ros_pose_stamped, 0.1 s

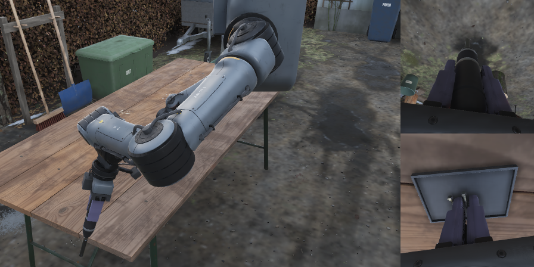R 348 -466 18, 20 -4 -98, 20 98 0, 8. L 455 270 296, 33 9 -94, -26 96 0, 33. Base. Camera 178 1063 975, -2 -88 -48, -100 2 0
right_pose: {position: {x: 0.3484, y: -0.4658, z: 0.0176}, orientation: {x: 0.101, y: 0.989, z: -0.010, w: 0.104}}
right_gripper: {position: 0.0082}
left_pose: {position: {x: 0.4551, y: 0.2698, z: 0.2956}, orientation: {x: -0.131, y: 0.976, z: 0.022, w: 0.172}}
left_gripper: {position: 0.0332}
base: {forward: 0.0000, left: 0.0000, turn_left: 0.000}

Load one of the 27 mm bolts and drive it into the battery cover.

right_pose: {position: {x: 0.3492, y: -0.4659, z: 0.0176}, orientation: {x: 0.102, y: 0.989, z: -0.010, w: 0.105}}
right_gripper: {position: 0.0092}
left_pose: {position: {x: 0.4553, y: 0.2702, z: 0.2969}, orientation: {x: -0.131, y: 0.976, z: 0.022, w: 0.173}}
left_gripper: {position: 0.0003}
base: {forward: -0.0002, left: -0.0002, turn_left: 0.000}
